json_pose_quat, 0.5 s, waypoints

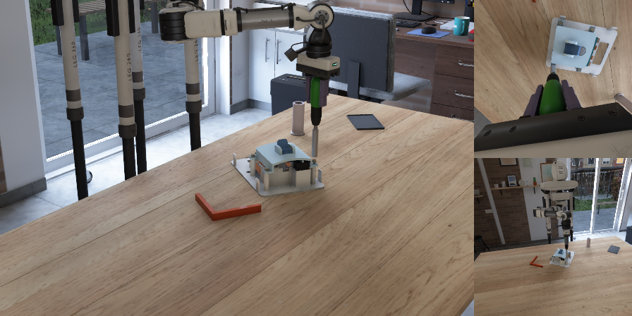R 766 -81 246, 0 1 -100, -98 17 0, 34. Base. Camera 1661 -1575 779, -57 73 -37, 79 61 0
{"arm": {"position": [0.766, -0.081, 0.246], "rotation": [0.004, -0.643, 0.766, 0.002], "gripper": 0.034}, "base": [0.000, 0.000, 0.000]}

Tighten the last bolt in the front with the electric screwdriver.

{"arm": {"position": [0.766, -0.080, 0.237], "gripper": 0.025}}
